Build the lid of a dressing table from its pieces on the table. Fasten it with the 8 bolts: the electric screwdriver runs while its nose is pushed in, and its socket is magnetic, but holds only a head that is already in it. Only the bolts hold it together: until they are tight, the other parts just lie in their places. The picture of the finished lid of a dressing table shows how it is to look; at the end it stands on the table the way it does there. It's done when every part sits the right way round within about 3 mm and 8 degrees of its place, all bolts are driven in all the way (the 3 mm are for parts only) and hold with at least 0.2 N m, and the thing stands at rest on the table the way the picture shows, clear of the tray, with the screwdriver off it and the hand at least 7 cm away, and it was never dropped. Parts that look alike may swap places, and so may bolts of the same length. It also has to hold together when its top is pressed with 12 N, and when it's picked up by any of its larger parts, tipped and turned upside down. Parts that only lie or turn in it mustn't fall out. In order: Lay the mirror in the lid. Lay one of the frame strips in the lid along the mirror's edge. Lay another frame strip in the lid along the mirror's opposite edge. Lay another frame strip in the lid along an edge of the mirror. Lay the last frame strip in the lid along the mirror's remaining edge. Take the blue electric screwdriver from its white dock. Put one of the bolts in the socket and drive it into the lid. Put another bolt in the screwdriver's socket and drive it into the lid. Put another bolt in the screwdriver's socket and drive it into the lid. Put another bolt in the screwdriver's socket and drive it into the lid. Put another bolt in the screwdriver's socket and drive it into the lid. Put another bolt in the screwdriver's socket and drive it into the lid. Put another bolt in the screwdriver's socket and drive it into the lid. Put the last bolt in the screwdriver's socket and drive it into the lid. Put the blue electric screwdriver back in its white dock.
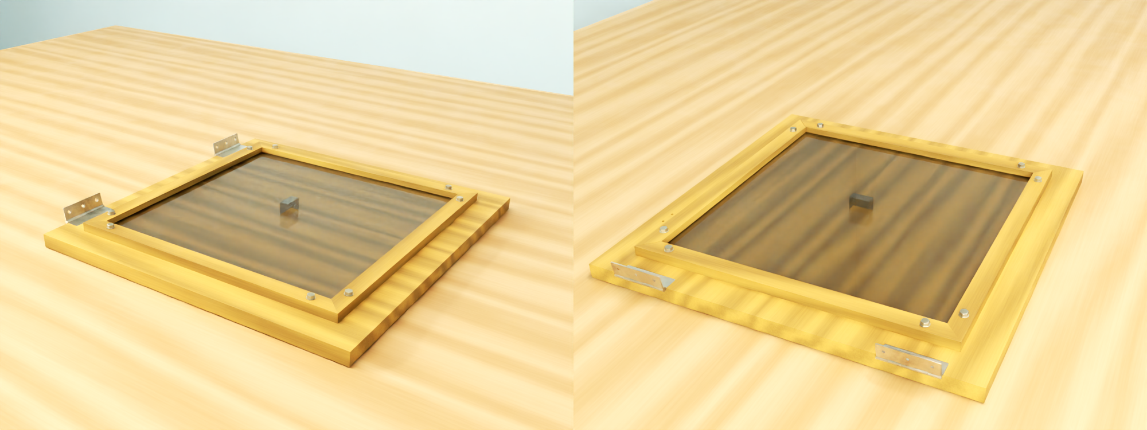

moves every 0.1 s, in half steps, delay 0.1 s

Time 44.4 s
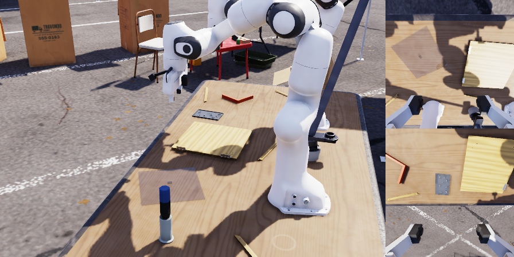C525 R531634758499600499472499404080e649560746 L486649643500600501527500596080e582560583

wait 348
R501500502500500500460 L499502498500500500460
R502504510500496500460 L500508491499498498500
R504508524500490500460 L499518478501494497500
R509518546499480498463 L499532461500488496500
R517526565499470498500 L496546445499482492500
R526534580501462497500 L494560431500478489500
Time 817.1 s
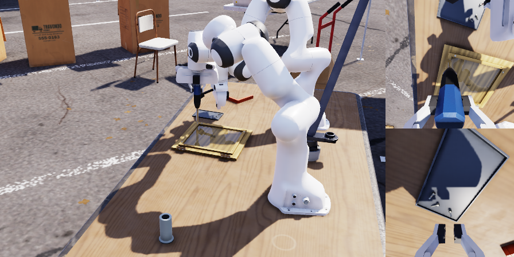C525 R536714772499600500486500599012e608578791 L508675731501600501599500490032e544590621

R501532502500488500500
R501528502500490500500 L498500501
R500522500500492500500
R500516500 L500502500
R500512500 L500502500
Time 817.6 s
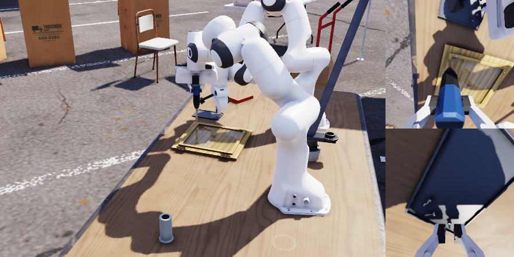C525 R536721772499600500477500597012e604583794 L507676731501600501599499490032e544590621

R498506501 L500504500
R498504501 L500506500
R500504500
R500504500
hold
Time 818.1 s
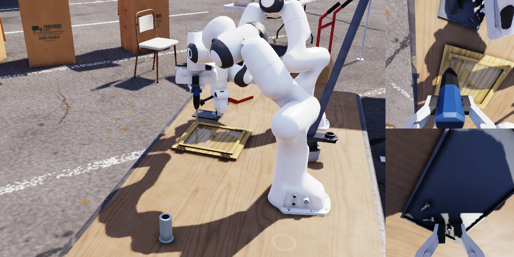C525 R536723772499600500477500597012e603584795 L507676731501600501599500490032e544591621

R499502498
hold
hold
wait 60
R500500500500500500495 L499502498
L500496500
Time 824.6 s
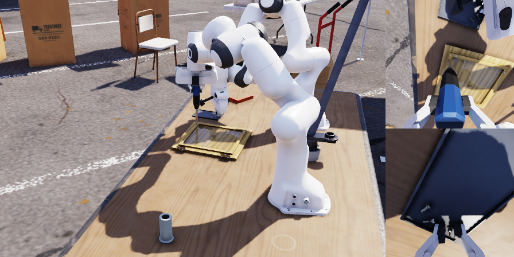C525 R536723772499600500477500597012e603584795 L507676731500600501599500490032e544591621

L502494499
hold
R501496502 L500498500
R503490501 L500502500
R496488502 L500506500
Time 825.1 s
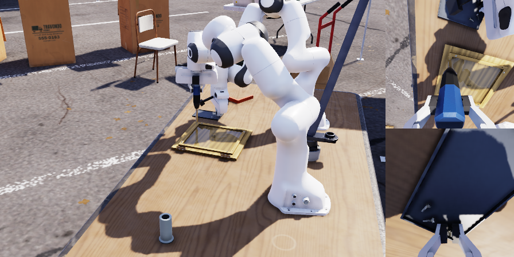C525 R536723772499600500477500597007e603583795 L507676731501600501599499490032e544590621

R486492502 L500506500
R478496501
R477500497
R481504497
R489510500 L500498500
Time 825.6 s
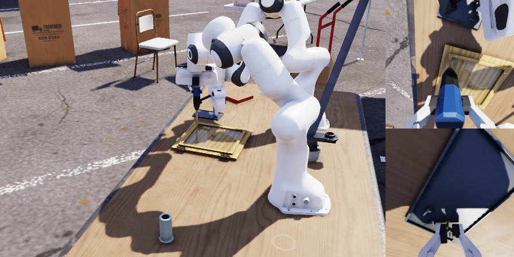C525 R532722772500600500477500597007e602584795 L507677731501600501599500490032e544591621

R497510499
hold
R500502500
hold
hold
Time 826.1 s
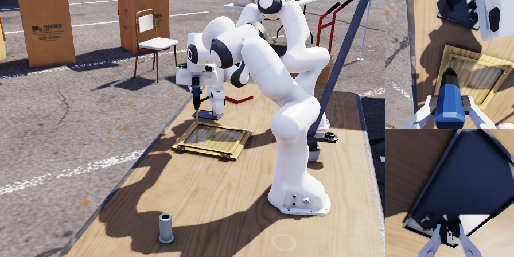C525 R531723772499600500477500597007e601586796 L507677731501600501599499490032e544591621

hold
hold
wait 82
R500500500500500500507
L500502500
L502508499
